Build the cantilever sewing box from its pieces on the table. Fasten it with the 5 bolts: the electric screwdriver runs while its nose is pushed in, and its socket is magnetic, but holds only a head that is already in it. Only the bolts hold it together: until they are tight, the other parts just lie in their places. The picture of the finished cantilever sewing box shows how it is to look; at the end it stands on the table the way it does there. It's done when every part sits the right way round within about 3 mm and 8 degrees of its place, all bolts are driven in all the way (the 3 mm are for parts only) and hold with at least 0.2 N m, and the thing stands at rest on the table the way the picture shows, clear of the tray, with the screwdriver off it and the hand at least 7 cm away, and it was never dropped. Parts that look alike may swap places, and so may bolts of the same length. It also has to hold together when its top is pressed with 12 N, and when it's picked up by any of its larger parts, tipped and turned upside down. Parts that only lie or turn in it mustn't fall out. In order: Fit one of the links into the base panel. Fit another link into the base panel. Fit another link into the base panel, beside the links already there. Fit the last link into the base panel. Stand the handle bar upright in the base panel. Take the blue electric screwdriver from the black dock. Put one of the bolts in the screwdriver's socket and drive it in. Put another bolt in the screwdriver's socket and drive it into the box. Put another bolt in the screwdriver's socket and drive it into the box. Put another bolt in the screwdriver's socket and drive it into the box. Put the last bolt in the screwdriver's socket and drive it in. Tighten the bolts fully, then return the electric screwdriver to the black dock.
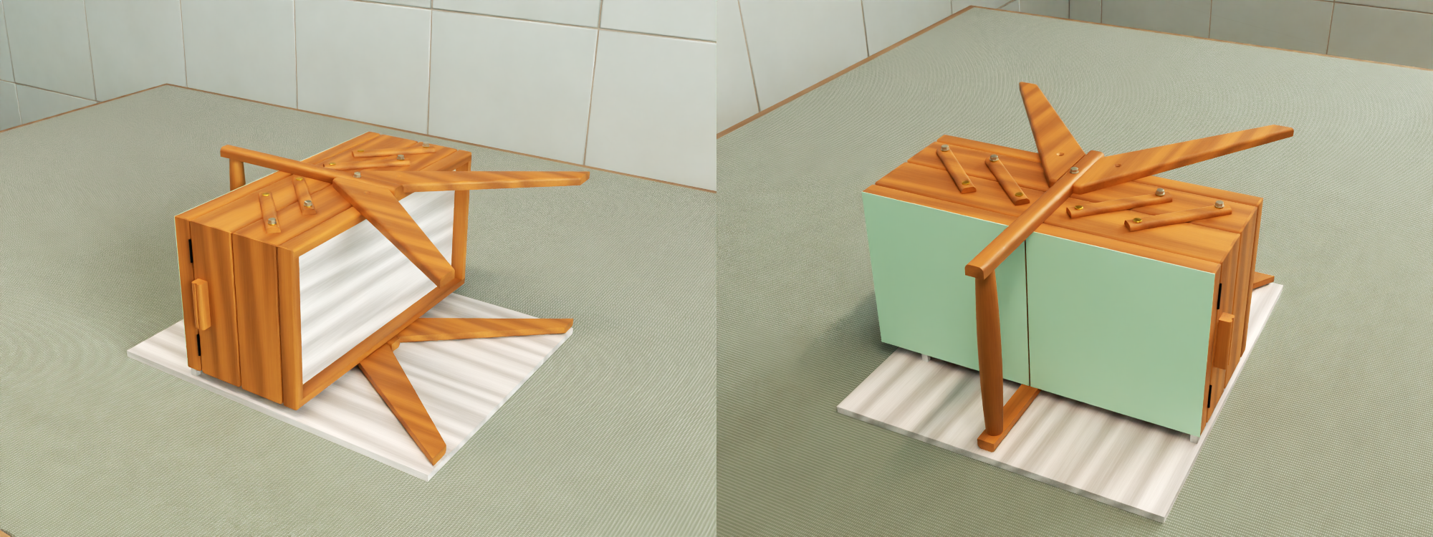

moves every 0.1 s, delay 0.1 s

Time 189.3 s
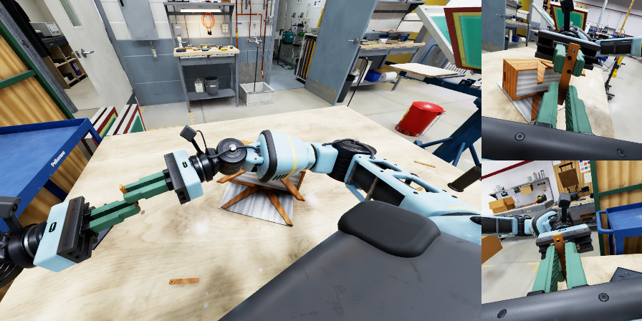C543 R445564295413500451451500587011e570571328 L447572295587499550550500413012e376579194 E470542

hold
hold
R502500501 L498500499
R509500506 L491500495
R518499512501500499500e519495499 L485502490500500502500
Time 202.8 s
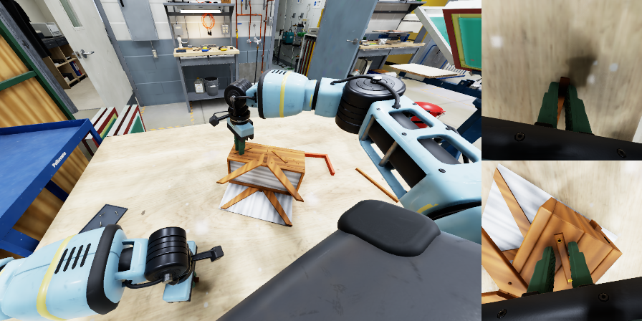C543 R499598370500600500452500588019e565535332 L466637275500600499506499400010e397564246 E470542

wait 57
R500498500500500500503 L500498500
R500489500 L500489500
R499477499500499501500 L500480501500499499500
R497467495499498504500 L500473503502493497500
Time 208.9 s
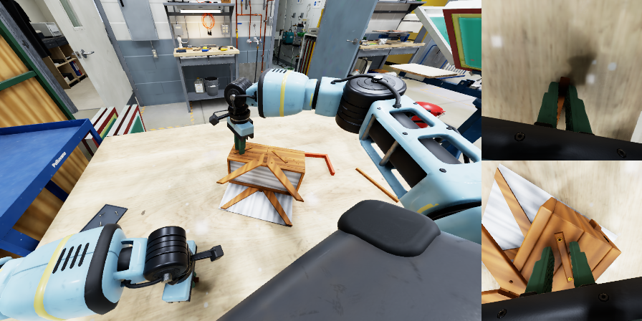C543 R499596370500600500452500588022e565534332 L466635275500600499506499400011e397563246 E470542

R496463489496496507500 L499471503503487494500
R492465481493493512500 L499475504504481490500
R489472474492490517500 L499481504504478487500
R488479469492489520500 L499484504503477486500
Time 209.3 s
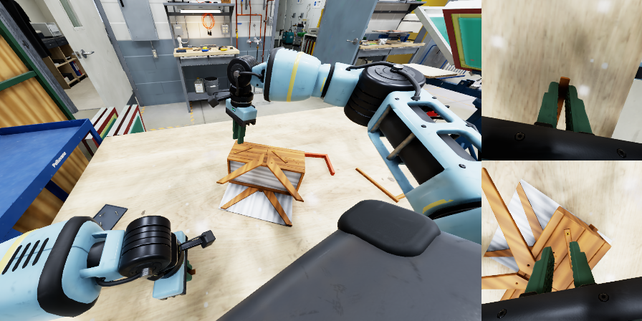C543 R496581365489599494447499585022e570530331 L466624276509599504524502403011e392560242 E470542

R488484466492489521500 L499484505502476486500e483502478
R487488464492489521500 L498485505501476485500
R487490464493490521500 L497486505500477485500
R485492465493491522500e522514495 L497486506499478484500
